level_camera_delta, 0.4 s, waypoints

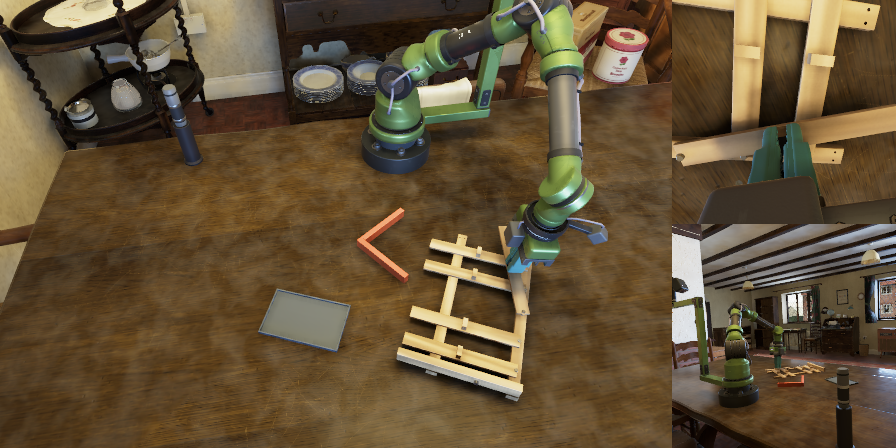R 310 704 520, -6 99 12, 4 -12 99, 7. Camera 1508, -3 74 67, 100 4 0

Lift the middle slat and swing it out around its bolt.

R508500500499513499493
